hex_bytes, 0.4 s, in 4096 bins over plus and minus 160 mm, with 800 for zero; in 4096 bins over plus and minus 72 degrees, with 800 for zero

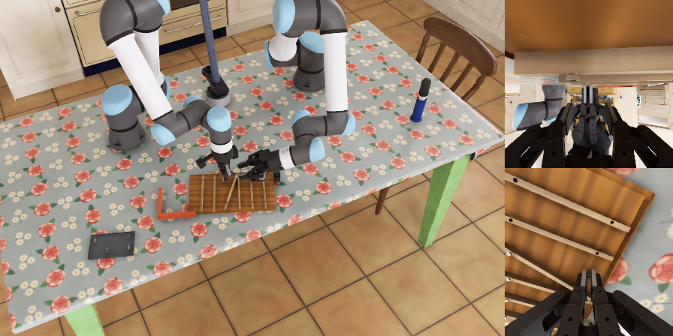R -120 1349 1217, 1 100 0, -40 0 91, 5. L -50 1328 1219, -93 37 0, 0 -1 -100, 48. Camera 2151, -1 73 68, 100 1 0

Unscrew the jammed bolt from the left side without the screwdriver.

800800800800800800FEA80080080080080080070B
